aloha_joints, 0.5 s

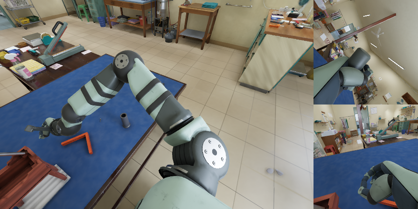R joints 115 20 49 100 23 34 35, 631 -17 952, 40 72 -57, 85 -53 -7, 0, tips 14 34 90, 17 43 92, 6 37 56, -8 35 50. L joints 108 40 38 96 -64 9 24, 586 87 1148, 3 -88 48, -100 -4 -1, 0, tips 29 -55 84, 17 -33 56, 4 -32 56, -8 -30 51. Torso joints 685. Base. Head -57 48. Camera 99 -65 1417, 36 -56 -74, -84 -54 0
[1.879, 0.700, 0.658, 1.682, -1.115, 0.163, 0.417, 0.00, 0.029, -0.055, 0.084, 0.017, -0.033, 0.056, 0.004, -0.032, 0.056, -0.008, -0.030, 0.051, 2.010, 0.344, 0.854, 1.737, 0.403, 0.590, 0.614, 0.00, 0.014, 0.034, 0.090, 0.017, 0.043, 0.092, 0.006, 0.037, 0.056, -0.008, 0.035, 0.050, 0.685, 0.000, 0.000, 0.000, -0.994, 0.837]

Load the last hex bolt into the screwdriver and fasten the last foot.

[1.898, 0.710, 0.654, 1.692, -1.109, 0.158, 0.419, 0.00, 0.028, -0.057, 0.084, 0.017, -0.039, 0.048, 0.005, -0.039, 0.048, -0.009, -0.039, 0.045, 2.010, 0.345, 0.853, 1.740, 0.403, 0.593, 0.615, 0.00, 0.015, 0.036, 0.089, 0.017, 0.040, 0.090, 0.006, 0.037, 0.056, -0.008, 0.035, 0.050, 0.685, 0.000, 0.000, 0.000, -0.994, 0.837]
